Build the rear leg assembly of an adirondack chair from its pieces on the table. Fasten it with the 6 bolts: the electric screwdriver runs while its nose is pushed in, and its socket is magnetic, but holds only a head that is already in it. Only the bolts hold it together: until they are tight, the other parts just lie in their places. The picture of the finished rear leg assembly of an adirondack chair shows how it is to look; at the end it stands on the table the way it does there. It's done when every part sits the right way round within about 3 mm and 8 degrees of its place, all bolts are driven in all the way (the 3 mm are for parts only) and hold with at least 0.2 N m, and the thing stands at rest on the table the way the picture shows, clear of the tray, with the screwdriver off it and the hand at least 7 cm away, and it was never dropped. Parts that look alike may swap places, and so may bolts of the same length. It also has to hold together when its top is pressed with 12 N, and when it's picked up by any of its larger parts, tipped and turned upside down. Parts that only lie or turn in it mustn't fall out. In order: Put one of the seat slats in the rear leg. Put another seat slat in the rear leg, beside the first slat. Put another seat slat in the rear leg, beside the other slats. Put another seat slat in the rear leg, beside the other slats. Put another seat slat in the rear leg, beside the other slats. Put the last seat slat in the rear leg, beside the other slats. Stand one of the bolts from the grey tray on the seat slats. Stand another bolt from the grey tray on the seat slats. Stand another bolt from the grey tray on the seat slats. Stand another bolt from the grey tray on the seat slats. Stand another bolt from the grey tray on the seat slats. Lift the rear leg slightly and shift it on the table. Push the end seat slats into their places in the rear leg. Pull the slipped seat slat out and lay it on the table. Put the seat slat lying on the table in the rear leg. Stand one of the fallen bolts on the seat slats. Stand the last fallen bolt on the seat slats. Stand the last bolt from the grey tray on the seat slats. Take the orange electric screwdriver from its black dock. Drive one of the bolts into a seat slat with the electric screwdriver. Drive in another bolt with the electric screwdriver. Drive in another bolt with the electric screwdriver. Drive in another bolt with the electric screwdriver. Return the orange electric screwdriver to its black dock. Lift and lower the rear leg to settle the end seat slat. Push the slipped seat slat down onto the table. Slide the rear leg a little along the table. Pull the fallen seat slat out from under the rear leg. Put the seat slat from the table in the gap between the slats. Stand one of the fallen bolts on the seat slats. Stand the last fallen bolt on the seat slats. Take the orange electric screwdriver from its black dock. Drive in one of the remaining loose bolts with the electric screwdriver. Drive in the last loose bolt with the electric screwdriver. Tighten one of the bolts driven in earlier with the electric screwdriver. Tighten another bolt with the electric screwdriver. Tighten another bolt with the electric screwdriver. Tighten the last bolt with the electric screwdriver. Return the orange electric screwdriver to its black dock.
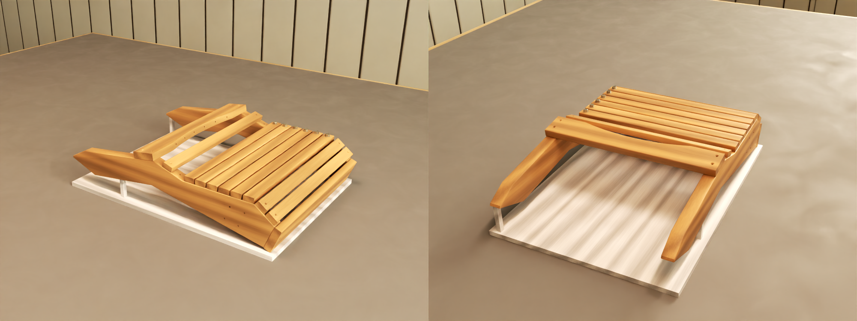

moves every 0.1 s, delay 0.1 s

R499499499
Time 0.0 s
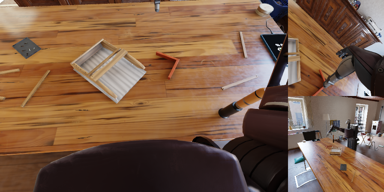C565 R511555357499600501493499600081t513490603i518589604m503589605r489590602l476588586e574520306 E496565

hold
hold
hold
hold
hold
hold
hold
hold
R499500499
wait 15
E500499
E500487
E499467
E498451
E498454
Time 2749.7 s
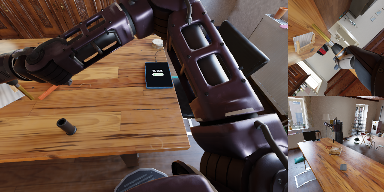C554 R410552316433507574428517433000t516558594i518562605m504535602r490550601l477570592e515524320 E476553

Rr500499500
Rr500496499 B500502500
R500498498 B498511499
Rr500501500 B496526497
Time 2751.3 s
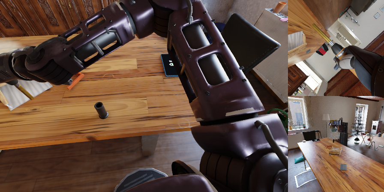C554 R410551316433507574427517433000t516558594i517562605m504535602r490550601l477570592e514523320 E476553

Rr500504501 B514524497
Rr500502501 B517530495
Rr500499500 B520535494
Rr500497499 B523540493
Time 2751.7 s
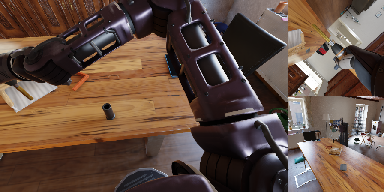C554 R410551316433507574428517433000t516558594i517562605m504535602r490552602l477570592e516523320 E476553

Rr500499499 B527545492
Rr500501500 B529549491
B532554491
Rr500499500 B534558490
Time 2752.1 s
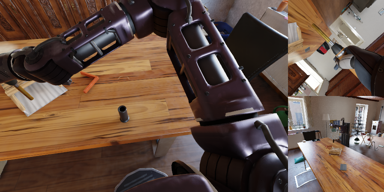C554 R410551316433507574428517433000t516558594i517562605m504535602r490551601l477570592e517523320 E476553

B536561489
B536562489
Rr500501500 B537564489
Rr500502501 B538565489
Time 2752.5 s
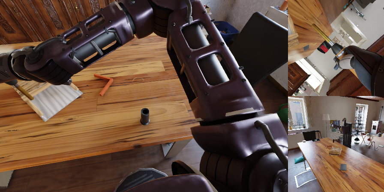C554 R410551316433507574428517433000t516558594i517562605m504535602r490549601l477570592e518523320 E476553

Rt501517487 B539566489
Rr500500499 B539566489
Rr500501500 B538565488
Rt502517486r500499500 B537563488
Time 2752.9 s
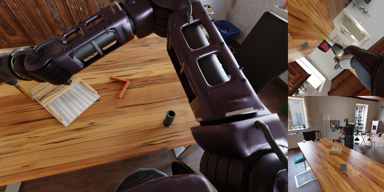C554 R410551316433507574428517433000t515558595i517561605m504535602r490551601l477570592e519523319 E476553

Rr500497499 B535561489
Rr500498499 B535559490
Rr500501500 B533555491
Rr500501501 B530551491
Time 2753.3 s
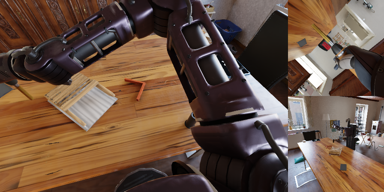C554 R410551316433507574428517433000t515558594i517562605m504535602r490549601l477570592e518523320 E476553

B527547492
B525543492
Rr500502500 B522538493
B518532495
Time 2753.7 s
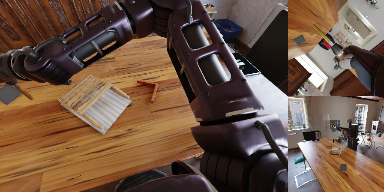C554 R411551316433507574428517433000t515558594i517562605m504535602r490550602l477570592e517523320 E476553

B515526496
Rr500497499 B512520497
Rr500495499 B508513497
B504507499
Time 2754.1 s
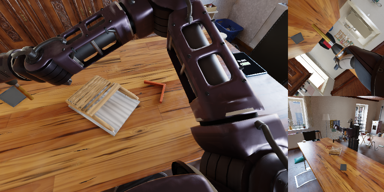C554 R411551316433507574428517433000t515558594i517562605m504535602r490551601l477570592e516523320 E476553

Rr500501500
Rr500505501
hold
Rr500501500
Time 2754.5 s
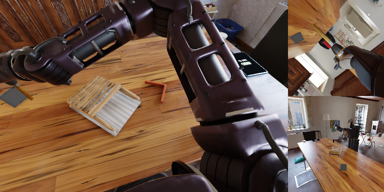C554 R410551316433507574428517433000t515558594i517562605m504535602r490551601l477570592e515523320 E476553

Ri501489498r500496499
hold
hold
Rr500502501
